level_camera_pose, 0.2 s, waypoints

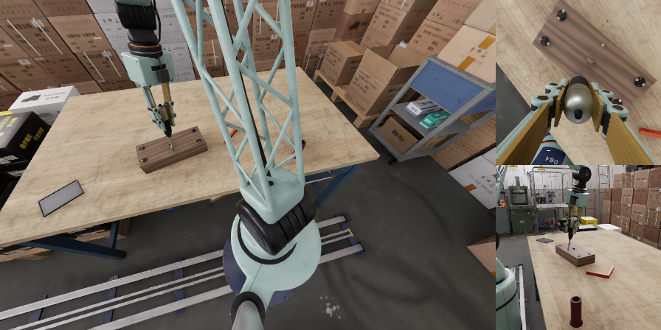R -335 455 528, -11 98 -18, 50 21 84, 35. Base. Camera 668, 0 82 57, 100 0 0
R416614382489598482550521584035 B500500500

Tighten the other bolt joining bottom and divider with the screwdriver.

R418615384487597478549525583023
